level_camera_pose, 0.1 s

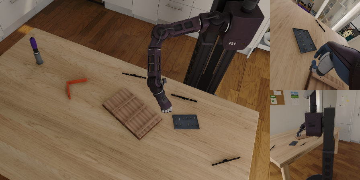R 240 1143 762, 6 100 4, 65 0 -76, 2, tips 14 29 90, 15 50 92, 6 36 62, -8 34 55, -18 33 50. Base. Camera 1208, 4 79 62, 100 -6 0
R560786441506600504565500424002t500500500i500500500m500500500r500500500l500500500 B500500500

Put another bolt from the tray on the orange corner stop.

R573787437505600504577499436002t500500501
